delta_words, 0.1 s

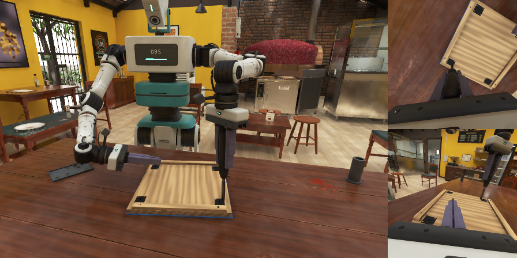R -134 364 722, 97 19 15, 15 0 -99, 2. L 93 290 573, 2 100 -3, -55 3 84, 30. Base. Camera 440, 0 31 95, 100 -1 0

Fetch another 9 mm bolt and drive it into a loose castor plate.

R right 0 close 1 L up 3 away 2 tipaway 1 tipleft 1 close 30
